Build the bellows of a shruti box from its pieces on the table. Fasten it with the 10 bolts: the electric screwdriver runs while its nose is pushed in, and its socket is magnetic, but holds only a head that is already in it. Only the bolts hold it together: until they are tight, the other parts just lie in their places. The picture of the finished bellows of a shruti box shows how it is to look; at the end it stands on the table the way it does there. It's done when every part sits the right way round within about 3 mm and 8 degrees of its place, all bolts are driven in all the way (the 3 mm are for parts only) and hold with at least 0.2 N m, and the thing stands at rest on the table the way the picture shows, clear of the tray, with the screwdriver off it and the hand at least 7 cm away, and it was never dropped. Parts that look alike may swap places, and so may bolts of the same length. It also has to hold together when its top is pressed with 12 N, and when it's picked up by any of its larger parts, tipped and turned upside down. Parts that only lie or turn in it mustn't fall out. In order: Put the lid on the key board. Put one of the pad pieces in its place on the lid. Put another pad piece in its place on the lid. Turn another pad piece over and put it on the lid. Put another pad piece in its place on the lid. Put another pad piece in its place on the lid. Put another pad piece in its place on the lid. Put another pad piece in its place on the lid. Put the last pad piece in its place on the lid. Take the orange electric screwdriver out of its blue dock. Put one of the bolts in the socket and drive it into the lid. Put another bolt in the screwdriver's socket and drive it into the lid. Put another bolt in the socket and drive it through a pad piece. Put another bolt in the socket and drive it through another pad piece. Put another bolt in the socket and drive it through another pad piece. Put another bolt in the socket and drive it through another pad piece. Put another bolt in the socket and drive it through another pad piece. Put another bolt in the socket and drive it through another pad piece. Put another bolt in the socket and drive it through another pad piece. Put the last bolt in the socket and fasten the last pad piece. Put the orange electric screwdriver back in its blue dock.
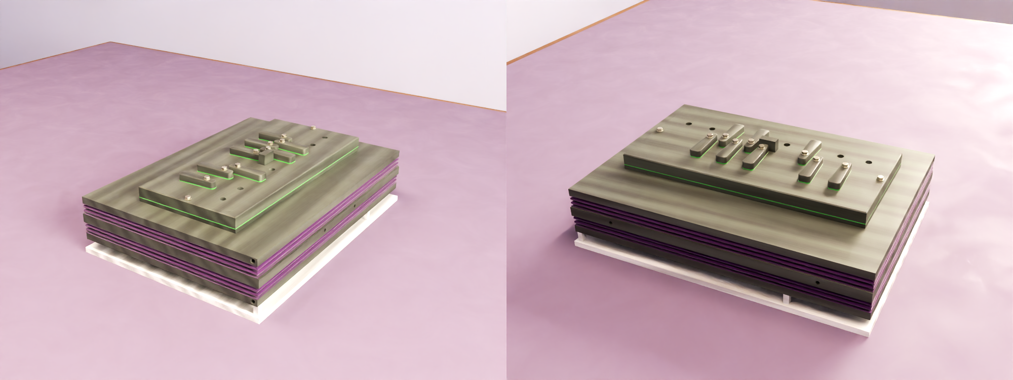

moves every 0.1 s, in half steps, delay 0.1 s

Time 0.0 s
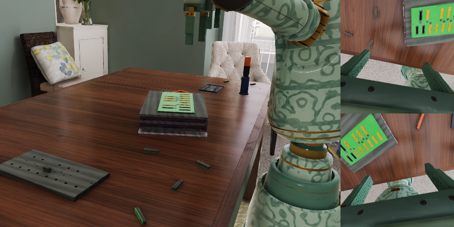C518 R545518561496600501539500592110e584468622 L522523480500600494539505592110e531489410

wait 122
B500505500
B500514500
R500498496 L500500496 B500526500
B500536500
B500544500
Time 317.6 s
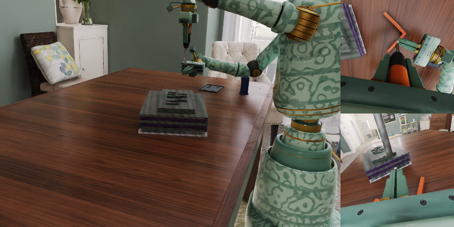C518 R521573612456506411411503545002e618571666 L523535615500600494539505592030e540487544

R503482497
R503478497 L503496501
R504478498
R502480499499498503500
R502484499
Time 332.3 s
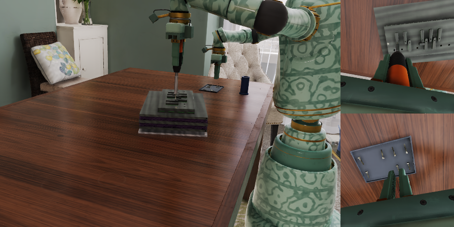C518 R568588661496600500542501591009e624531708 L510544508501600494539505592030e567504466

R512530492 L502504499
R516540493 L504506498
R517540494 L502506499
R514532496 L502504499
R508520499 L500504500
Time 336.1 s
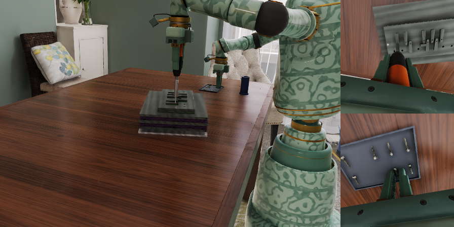C518 R572600659496600501542501591009e627538707 L510547508500600494539505592030e568505465

L500498500
L501500502
L503502501
L503504501
L503506501
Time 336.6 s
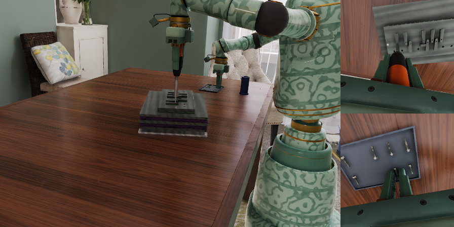C518 R572600659496600500542501591009e627538707 L510547508500600494539506592030e568505465

hold
hold
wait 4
L502502499
L502498499
L502496499
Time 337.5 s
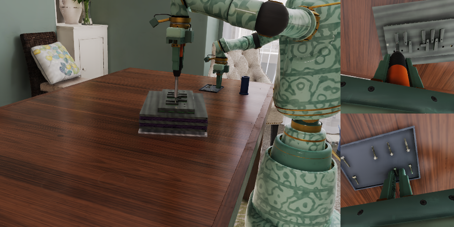C518 R572600659496600500542501591009e627538707 L511547508500600494539506592030e568505465

hold
L501496497
L501498497
L500502500
L501504502
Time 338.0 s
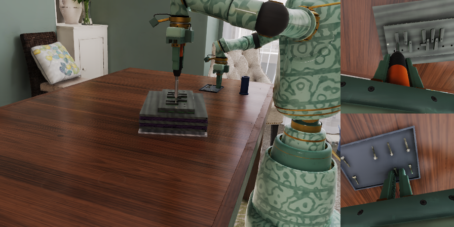C518 R572600659496600500542501591009e627538707 L511547508500600494539505592030e568505465

hold
L502500499
hold
hold
hold
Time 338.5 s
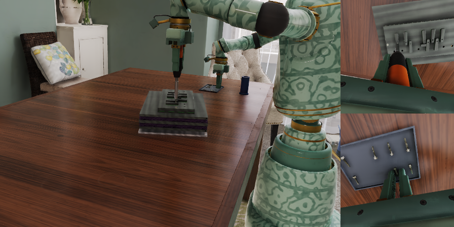C518 R572600659496600500542501591009e627538707 L511548508500600494539505592030e568505465

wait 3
L501500502
L501506502
L500510500
L502512499
L502512499
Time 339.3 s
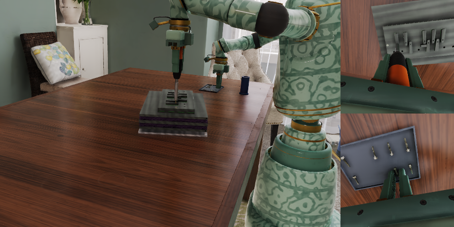C518 R572600659496600500542501591009e627538707 L510550508501600494539505592030e568505465

L502514499
L500512500
L500506500
hold
L502508499
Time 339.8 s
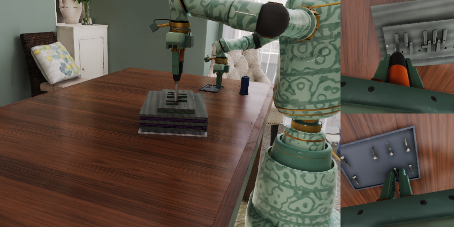C518 R572600659496600500542501591009e627538707 L511551508500600494539506592030e568506465

hold
hold
hold
hold
L500508500
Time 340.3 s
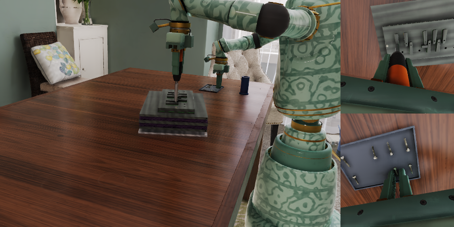C518 R572600659496600500542501591009e627538707 L511551508500600494539505592030e568506465

hold
hold
L502508499
hold
hold
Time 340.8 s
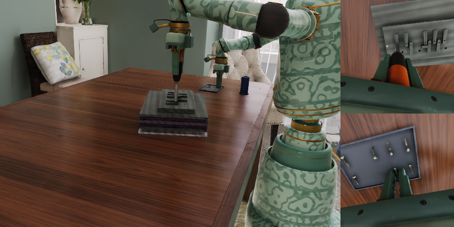C518 R572600659496600500542501591009e627538707 L511551508500600494539506592030e568506465

hold
hold
Le498522501
Re501504497
Le500512500
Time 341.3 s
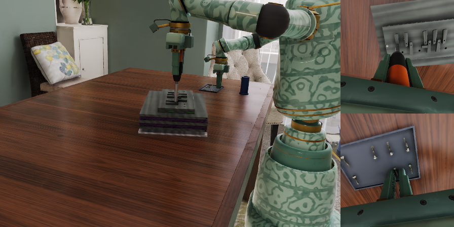C518 R572600659496600500542501591009e627539707 L511551508500600494539506592030e568508465

Re502498495
Le500512500
L500508500
hold
hold
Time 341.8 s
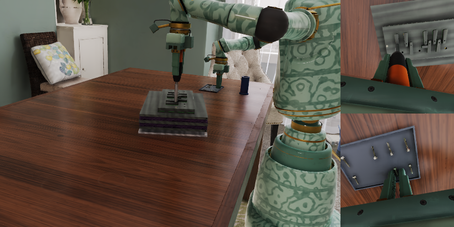C518 R572600659496600500542501591009e627539707 L511551508500600494539505592030e568509465

hold
hold
hold
hold
L500508500
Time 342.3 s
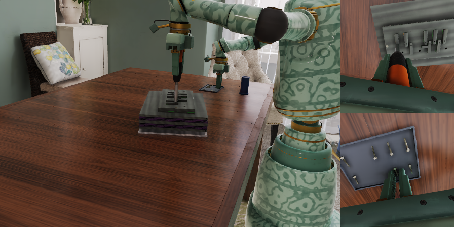C518 R572600659496600500542501591009e627539707 L511551508500600494539505592030e568509465

hold
R500500500500500500491
L502508499
hold
hold
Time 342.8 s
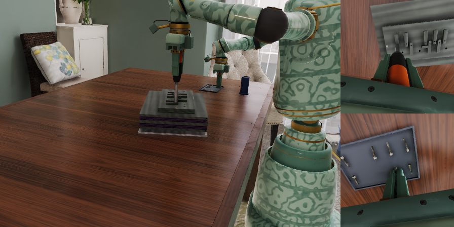C518 R572600659496600500542501591002e627539707 L511552508500600494539505592030e568509465

R499490498 L500508500
R499470498
R489456490493492503500
R474452472481478511500
R459462459473466517500
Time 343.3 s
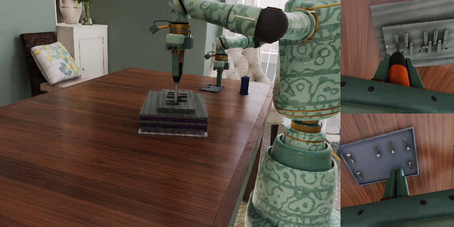C518 R571594658494600497538505592002e626536708 L511552508500600494539505592030e568509465

R452474452467458524500 L500508500
R447482447465456529500
R447482447467456533500
R447480447468458536500 L502508499
R447482445468458541500
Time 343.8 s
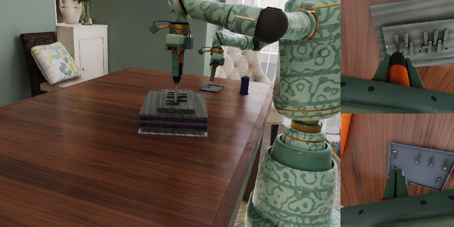C518 R558587645479591463497537593002e627544705 L511552508500600494539505592030e568509465

R447484445470460544500
R444484444470464546500
R443482447474466549500 L500508500
R445478450475468551500
R448476453476472553500
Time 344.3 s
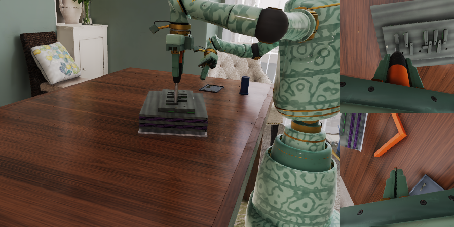C518 R545583633466568435454548575002e626553698 L511552508500600494539505592030e568509465

R449478455476476555500e496556443
R450478452477478556500
R449478451478480558500
R453478453479486556500
R459482459483490549500
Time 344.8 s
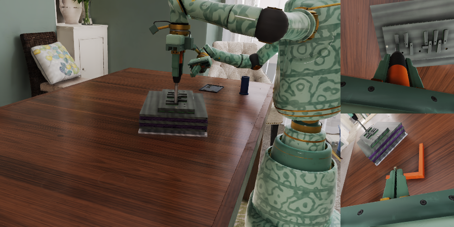C518 R530576619458529414417525550002e621568679 L511552508500600494539505592030e568509465

R468486468487494539500
R477490478491498528500 L501508502
R484492485493500519500
R489494490497500512500
R491496491497498508500
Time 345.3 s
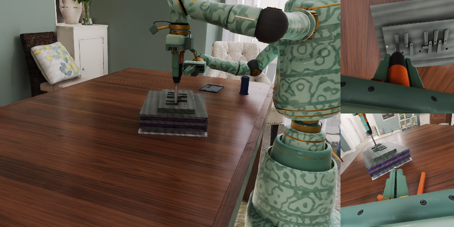C518 R523573613456509411411505545002e618571669 L511552508500600494539506592030e568509465

R495498494498500505500
R498498496499500503500
R499500498
hold
L502508499
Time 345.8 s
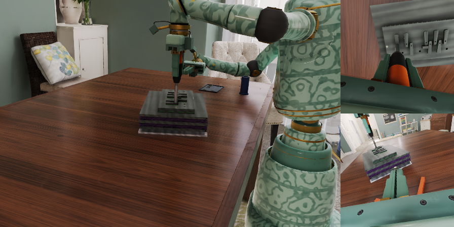C518 R522573612456506410410502544002e618572668 L511552508500600494539506592030e568509465

hold
hold
hold
hold
hold
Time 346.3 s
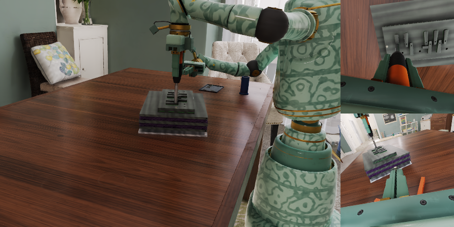C518 R522573612456506410410502544002e618572668 L511552508500600494539505592030e568509465

hold
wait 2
L500502500
L500490500
L502476499
L503460501
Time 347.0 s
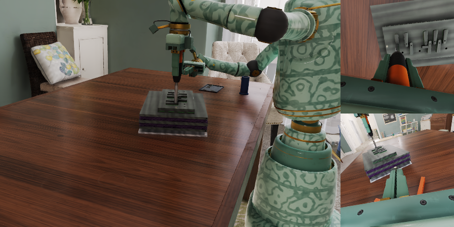C518 R521573612456506411410502544002e618572668 L510551508501600494539505592030e568508465

L505448520
L508454556
L511466587
L512478604
L511484607
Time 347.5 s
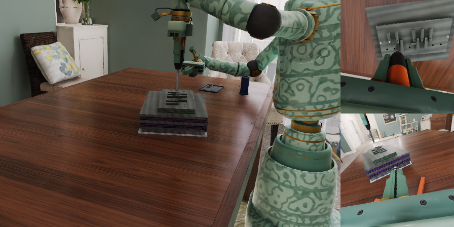C518 R521573612456506411410502544002e618572668 L512541521500600494539506592030e560505472

L512486609
L512486609
L512488609
L512490609
L514490608
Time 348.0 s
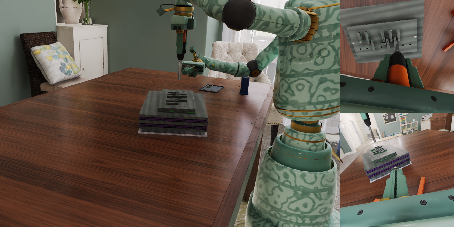C518 R521573612456506411410502544002e618572668 L515538549501600493539506592030e547501488

L516490607
L516488607
L515488610
L513488611
L515488610
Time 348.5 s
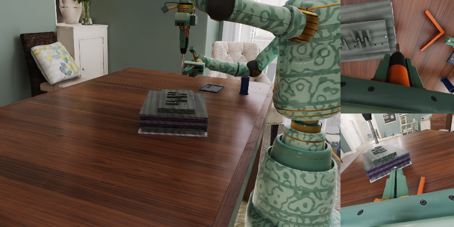C518 R521573612456506411410502544002e618572668 L519536578501600493539506592030e538495511

L516490609
L517494604e493498595
L514500599
L510502585
L506500566
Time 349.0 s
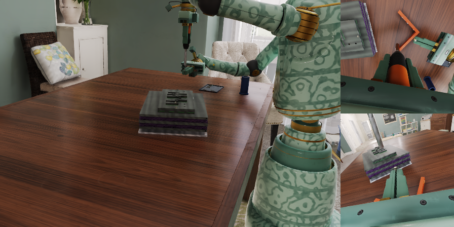C518 R521573612456506410410502544002e618571668 L523535605501600493539506592030e537493536

L501498546
L501498530
L502498519
L501498513
L499498507
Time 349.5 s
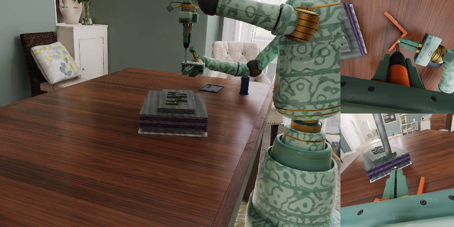C518 R521573612456506410410502544002e618571668 L523535615500600494539506592030e538493544

hold
hold
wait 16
R502496499
R500488500
R499482498
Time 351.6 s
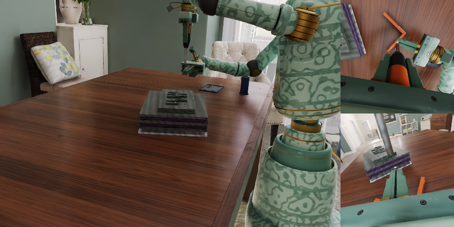C518 R521573612456506410410502544002e617571668 L523535616500600494539505592030e539493545

R499478498
R502478499
R503482501
R503486501
R502486499
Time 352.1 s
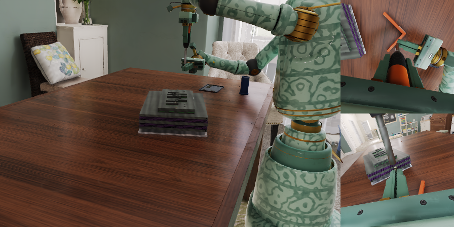C518 R521568612456506411410502544002e617570669 L523535616500600494539505592030e539493545

R502484499
R502484499
R502482499
R502480499
R502482499
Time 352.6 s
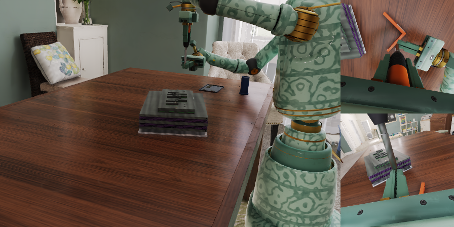C518 R521565612456507411410503544002e616569671 L523534616500600494539505592030e539493545

R502486499
hold
R502496499
R502500499
R500504500
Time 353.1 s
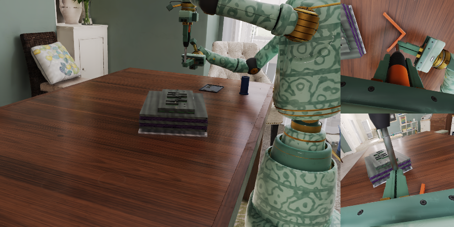C518 R522564612456507411410502544002e616569671 L523534616500600494539505592030e539493545

R500506500
hold
hold
hold
hold
hold
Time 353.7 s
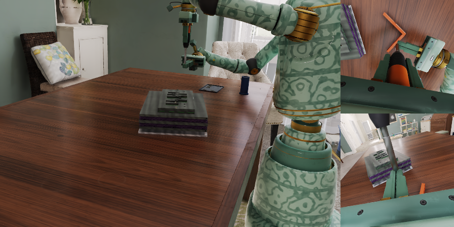C518 R521565612456506410410502544000e616569670 L523535616500600494539505592030e538493544

hold
hold
hold
hold
hold
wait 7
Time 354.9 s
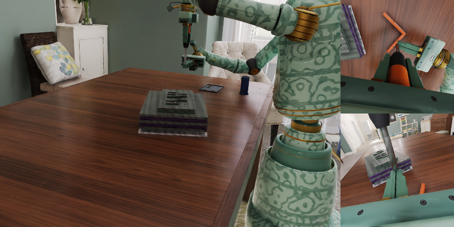C518 R521565612456506410410502544000e617569670 L523535616500600494539505592030e538493544

hold
hold
hold
hold
hold
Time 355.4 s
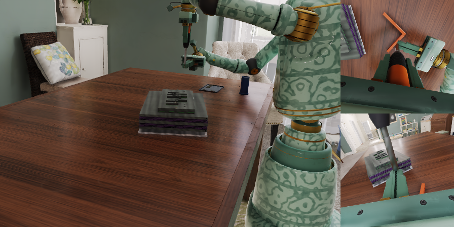C518 R521565612456506410410502544002e617569670 L523535616500600494539505592030e538493544

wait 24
R501500502500500500514
R501500502500500500512
hold
hold
hold
L502496499
R503498503
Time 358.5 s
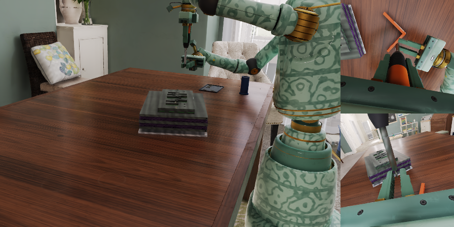C518 R521565612456506410410502544014e616569670 L523535616500600494539505592030e539493545

R513496518
R524496538503500503496
R533504553517498508500
R538512560533494514500 L502496495
R538520549548490518500 L499492474
